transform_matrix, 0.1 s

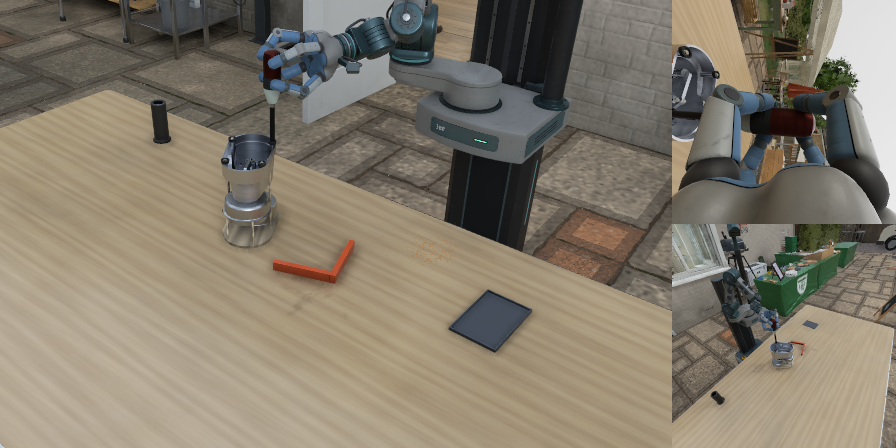R 602 -186 348, 94 -32 -8, -17 -68 72, 43, tips 0 -31 155, 29 0 155, 0 32 155, -32 0 155. Base. Camera 1651 741 888, -68 -49 -54, -60 80 3
matrix: 0.281 -0.171 0.944 0.602 0.664 -0.676 -0.320 -0.186 0.693 0.717 -0.076 0.348; gripper: 0.043; thumb: 0.000 -0.031 0.155; index: 0.029 0.000 0.155; middle: 0.000 0.032 0.155; ring: -0.032 0.000 0.155
base: 0.000 0.000 0.000

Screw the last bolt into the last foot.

matrix: 0.283 -0.169 0.944 0.602 0.664 -0.675 -0.320 -0.187 0.692 0.718 -0.079 0.344; gripper: 0.028; thumb: -0.001 -0.008 0.144; index: 0.007 -0.012 0.145; middle: -0.012 0.010 0.145; ring: 0.007 -0.010 0.131
